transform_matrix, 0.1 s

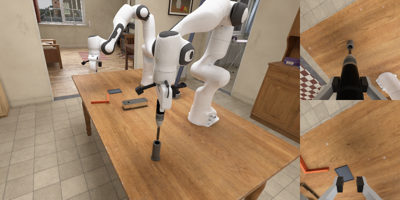R 561 -390 170, 1 0 -100, -42 -91 0, 24. L 511 525 295, 0 1 -100, -42 -91 -1, 37. Camera 879 1028 630, -47 -76 -45, -87 50 6
right matrix: 0.906 -0.423 0.008 0.561 -0.423 -0.906 0.001 -0.390 0.007 -0.004 -1.000 0.170; gripper: 0.024
left matrix: 0.908 -0.419 0.004 0.511 -0.419 -0.908 0.005 0.525 0.001 -0.006 -1.000 0.295; gripper: 0.037

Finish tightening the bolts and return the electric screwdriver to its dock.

right matrix: 0.906 -0.422 0.008 0.561 -0.422 -0.906 0.001 -0.390 0.007 -0.004 -1.000 0.170
left matrix: 0.908 -0.419 0.004 0.511 -0.419 -0.908 0.005 0.525 0.001 -0.007 -1.000 0.290; gripper: 0.027
